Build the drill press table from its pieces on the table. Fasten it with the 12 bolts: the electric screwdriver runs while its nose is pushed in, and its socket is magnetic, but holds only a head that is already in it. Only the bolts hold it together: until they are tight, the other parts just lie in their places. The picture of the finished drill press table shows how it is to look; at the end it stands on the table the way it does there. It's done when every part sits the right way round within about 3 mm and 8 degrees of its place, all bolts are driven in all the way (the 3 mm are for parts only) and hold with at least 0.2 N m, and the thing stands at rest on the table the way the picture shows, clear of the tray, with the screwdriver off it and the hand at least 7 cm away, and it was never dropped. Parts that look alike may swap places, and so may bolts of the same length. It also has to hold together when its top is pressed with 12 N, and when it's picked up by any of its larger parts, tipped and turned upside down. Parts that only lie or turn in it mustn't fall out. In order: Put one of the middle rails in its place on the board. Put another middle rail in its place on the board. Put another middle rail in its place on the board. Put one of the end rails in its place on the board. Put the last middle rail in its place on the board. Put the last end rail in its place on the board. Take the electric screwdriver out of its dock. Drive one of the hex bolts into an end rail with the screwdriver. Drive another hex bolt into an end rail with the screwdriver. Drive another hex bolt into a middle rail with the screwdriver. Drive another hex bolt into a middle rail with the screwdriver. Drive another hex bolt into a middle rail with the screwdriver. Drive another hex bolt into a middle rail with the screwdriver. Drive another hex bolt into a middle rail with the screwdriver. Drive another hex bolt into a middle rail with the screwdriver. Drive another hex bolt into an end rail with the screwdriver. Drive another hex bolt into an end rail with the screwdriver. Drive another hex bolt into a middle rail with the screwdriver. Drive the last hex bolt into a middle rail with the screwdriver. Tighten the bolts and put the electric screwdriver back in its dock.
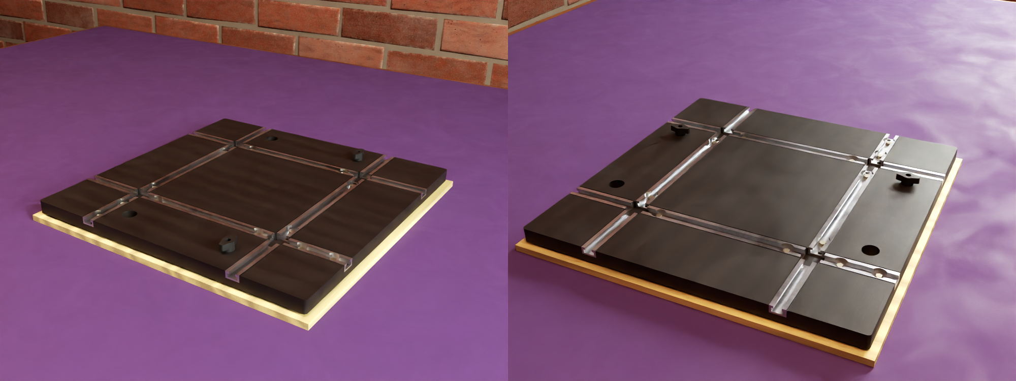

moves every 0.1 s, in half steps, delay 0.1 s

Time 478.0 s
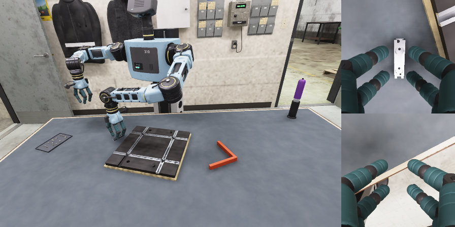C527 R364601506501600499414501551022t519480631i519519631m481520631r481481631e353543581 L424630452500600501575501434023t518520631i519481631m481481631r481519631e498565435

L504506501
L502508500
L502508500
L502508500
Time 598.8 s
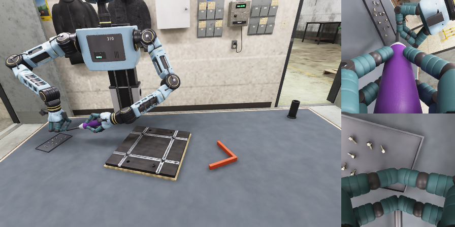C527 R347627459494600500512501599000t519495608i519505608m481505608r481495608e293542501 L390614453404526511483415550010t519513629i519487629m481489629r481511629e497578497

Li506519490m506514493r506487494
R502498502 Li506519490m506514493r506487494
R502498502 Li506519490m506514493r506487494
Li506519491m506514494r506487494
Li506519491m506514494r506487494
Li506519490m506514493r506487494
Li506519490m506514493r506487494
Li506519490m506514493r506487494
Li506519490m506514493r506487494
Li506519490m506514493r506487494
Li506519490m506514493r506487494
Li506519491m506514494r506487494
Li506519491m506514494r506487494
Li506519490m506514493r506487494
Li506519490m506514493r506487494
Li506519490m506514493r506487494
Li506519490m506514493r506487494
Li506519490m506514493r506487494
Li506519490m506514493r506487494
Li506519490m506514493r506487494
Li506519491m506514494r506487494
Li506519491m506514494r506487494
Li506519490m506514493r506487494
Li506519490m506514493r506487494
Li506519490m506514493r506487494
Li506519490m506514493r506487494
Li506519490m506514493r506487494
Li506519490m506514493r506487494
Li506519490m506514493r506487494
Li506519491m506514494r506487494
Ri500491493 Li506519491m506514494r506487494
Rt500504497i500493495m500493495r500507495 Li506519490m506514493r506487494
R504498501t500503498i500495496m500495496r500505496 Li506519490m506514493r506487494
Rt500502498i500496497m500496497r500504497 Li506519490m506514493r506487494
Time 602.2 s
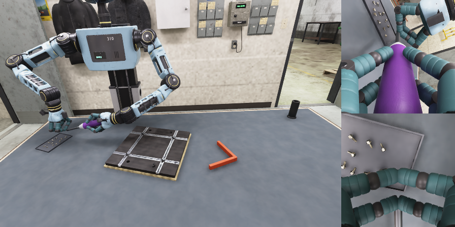C527 R347627459494600500512501599000t519495608i519505608m481505608r481495608e293542500 L390614453404526511483415550010t519513629i519487629m481489629r481511629e497578497

Rm500497497r500503497 Li506519490m506514493r506487494
R500498502t500502499i500497498m500497498r500503498 Li506519490m506514493r506487494
R495500503 Li506519490m506514493r506487494
R491500504t500502499m500498498r500502498 Li506519491m506514494r506487494
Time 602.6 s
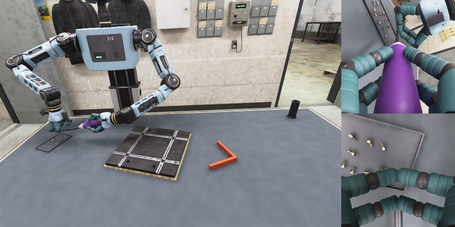C527 R348626459494600500512501599000t519494608i519506608m481505608r481495608e293543500 L390614453404526511483415550010t519513629i519487629m481489629r481511629e497578497

R489502504i500497498 Li506519491m506514494r506487494
R487502503m500498499r500502499 Li506519490m506514493r506487494
R485502501 Li506519490m506514493r506487494
R485500501 Li506519490m506514493r506487494
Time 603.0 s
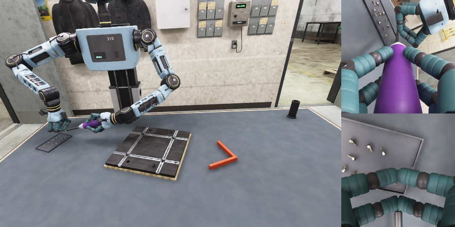C527 R346627459494600500512501599000t519494608i519506608m481505607r481495607e293542501 L390614453404526511483415550010t519513629i519487629m481489629r481511629e497578497

R484500501 Li506519490m506514493r506487494
R485500501 Li506519490m506514493r506487494
Li506519490m506514493r506487494
R496500501 Li506519490m506514493r506487494
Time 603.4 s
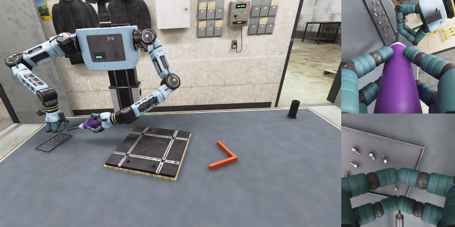C527 R343627459494600500512501599000t519494608i519506608m481505608r481495608e292541503 L390614453404526511483415550010t519513629i519487629m481489629r481511629e497578497

Li506519490m506514493r506487494
Li506519490m506514493r506487494
Ri500497499 Li506519490m506514493r506487494
Li506519490m506514493r506487494
Li506519490m506514493r506487494
Ri500497498 Li506519490m506514493r506487494
Li506519490m506514493r506487494
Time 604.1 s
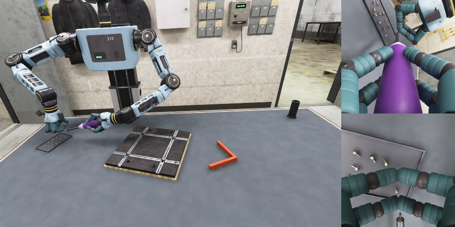C527 R342627459494600500512501599000t519494608i519506609m481505608r481495608e292541503 L390614453404526511483415550010t519513629i519487629m481489629r481511629e497578497

Li506519491m506514494r506487494
Li506519491m506514494r506487494
Li506519490m506514493r506487494
Li506519490m506514493r506487494
Li506519490m506514493r506487494
Li506519490m506514493r506487494
Li506519490m506514493r506487494
Li506519490m506514493r506487494
Li506519490m506514493r506487494
Li506519490m506514493r506487494
Li506519490m506514493r506487494
Li506519490m506514493r506487494
Li506519490m506514493r506487494
Li506519490m506514493r506487494
Li506519490m506514493r506487494
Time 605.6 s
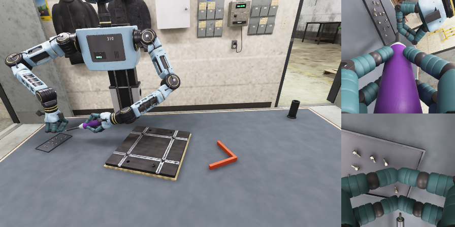C527 R342627459494600500512501599000t519494608i519506609m481505608r481495608e292541503 L390614453404526511483415550010t519513629i519487629m481489629r481511629e497578497

Li506519491m506514494r506487494
Li506519491m506514494r506487494
Li506519490m506514493r506487494
Li506519490m506514493r506487494
Li506519490m506514493r506487494
Li506519490m506514493r506487494
Li506519490m506514493r506487494
Li506519490m506514493r506487494
Li506519490m506514493r506487494
Li506519490m506514493r506487494
Li506519490m506514493r506487494
R502498502500502500500t500501499i500498498m500499499r500501499 L508494500498502500500i506519490m506514493r506487494
R502498502500508500500t500499500i500501499m500502500r500498500 L516488493497502495500i506519490m506514493r506487494
R501498504500516500500t500496500i500504500m500505501r500495501 L532480484492502490500i506519490m506514493r506487494
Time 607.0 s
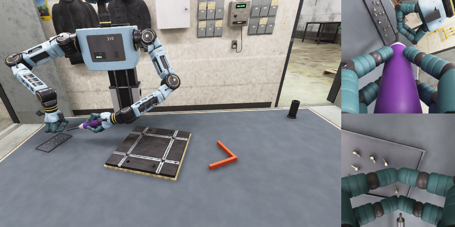C527 R342627459494600500513501599000t519494609i519506608m481505608r481495608e292541503 L390614452404526512483415551010t519513629i519487629m481489629r481511629e497578497

R503498507500522500500t500496500i500505500m500506501r500494501 L550472478489502485500i506519491m506514494r506487494
R502496511498532500500i500504501 L570462468486504481500i506519491m506514494r506487494
R504496511498540500500 L585452463482506478500i506519490m506514493r506487494
R503496513498546500500 L597446455479508473500i506519490m506514493r506487494
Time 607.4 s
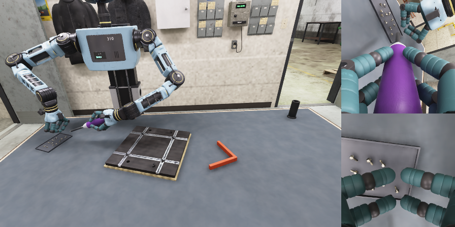C527 R342627460494600500527501596005t519490609i519511609m481511609r481489609e292541503 L399610448407536511476421556010t519513629i519487629m481489629r481511629e503573494

R503496513500548498500 L602442452478510471500i506519490m506514493r506487494
R501496513500550498500 L605440448476512468500i506519490m506514493r506487494
R501498513500552498500 L603440446476512466500i506519490m506514493r506487494
R501498513500552500500 L604442444477514464500i506519490m506514493r506487494
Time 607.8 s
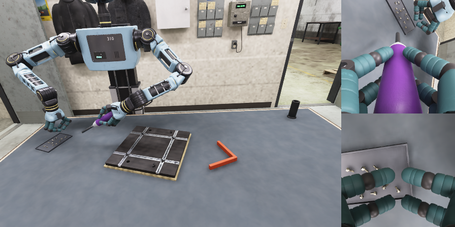C527 R343627461495600502552501585006t519489609i519511609m481511609r481489609e291541505 L416601440415552510467434567010t519513629i519487629m481489629r481511629e514563491

R501500515500552500500 L602442444477514464500i506519491m506514494r506487494e530434474
R501500516500550500500 L602442442477516463500i506519491m506514494r506487494
R503500515500550500500 L603444438479518463500i506519491m506514494r506487494
R503500515500550500500 L605448436479520463500i506519490m506514493r506487494
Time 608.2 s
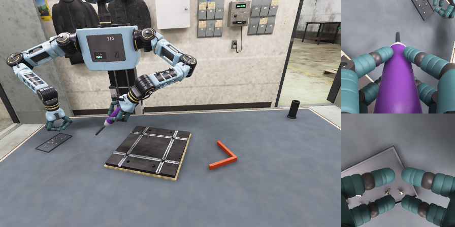C527 R343627463496600503575501566006t519489609i519511609m481511609r481489609e291541506 L433592430429570508461451578010t519513629i519487629m481489629r481511629e519552487

R501500513502552500500 L605452436480520461500i506519490m506514493r506487494
R501502513502552500500e498496500 L607456437480522459500i506519490m506514493r506488494
R501502513502550500500 L608458435480522457500i506519490m506513493r506487494
R501506513500544500500 L608462435480524457500i506519491m506513494r506487494
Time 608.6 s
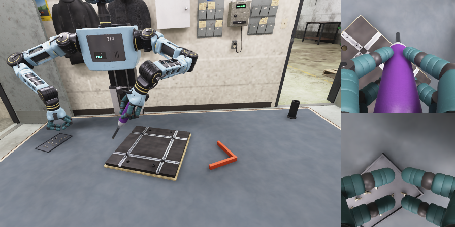C527 R344627465497600505591501541006t519489609i519511609m481511609r481489609e290541507 L451586419447584507462469587010t519513629i519487629m481489629r481511629e520545483

R499510512500538500500 L606466434483526456500i506519491m506513494r506487494
R500516510500530500500 L608474435483528454500i506519491m506513494r506488494
R500522508500522500500 L608482435485528454500i506519491m506513494r506488494
R501524504500514500500 L605490438487528454500i506519491m506513494r506488494
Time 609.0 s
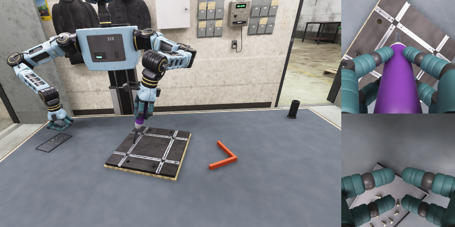C527 R344629466498600506598501521006t519489609i519511609m481511609r481489609e290541508 L469581408470595504471487595010t519513629i519487629m481489629r481511629e517538477

R499524504 L596498441491526457500i506519491m506513494r506487494
R500520502 L582508450492522461500i506519491m506513494r506487494
R500516502 L566516459494518468500i506519491m506513494r506488494
R502512502 L547522473495514476500i506519491m506513494r506488494
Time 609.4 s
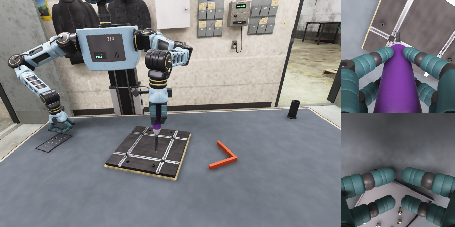C527 R344633466498600506599501516006t519489609i519511609m481511609r481489609e291543507 L485582398492600501483497598010t519513629i519487629m481489629r481510629e512534471

L528528483i506519491m506513494r506488494
R500502502 L514526493i506519491m506513494r506488494
L504520499i506519491m506513494r506488494
L502512502i506519491m506513494r506488494
